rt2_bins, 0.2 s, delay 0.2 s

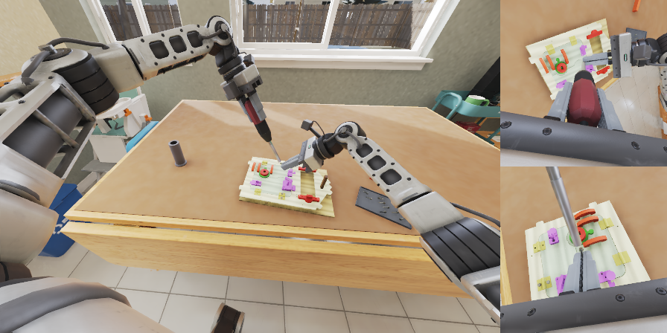R 561 57 79, 0 71 -71, 100 0 0, 2. L 558 164 242, 1 -50 -87, -42 -79 45, 34. Base. Head 20 42. Camera 119 28 459, 70 25 -67, 34 -94 0

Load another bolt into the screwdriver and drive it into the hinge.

0 128 128 128 128 128 128 255 128 127 125 128 128 128 254 128 128 128 128 128
